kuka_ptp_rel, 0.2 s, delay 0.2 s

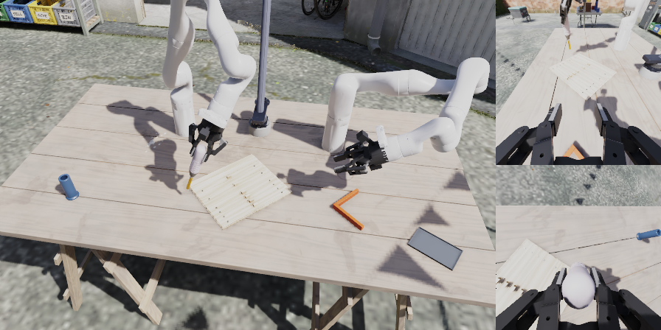R joints 49 24 6 97 30 65 114, 466 -135 241, 31 -38 -87, -19 -92 34, 35. L joints -80 74 -84 108 15 62 86, 400 322 206, 0 -87 -50, -100 0 0, 50. Camera 1323 159 1017, -72 -12 -68, -16 99 0

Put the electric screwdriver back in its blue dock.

R: PTP_REL {A1 -5.38, A2 -0.46, A3 1.48, A4 -1.87, A5 -1.72, A6 0.11, A7 2.63}
R: GRIP(25.4)
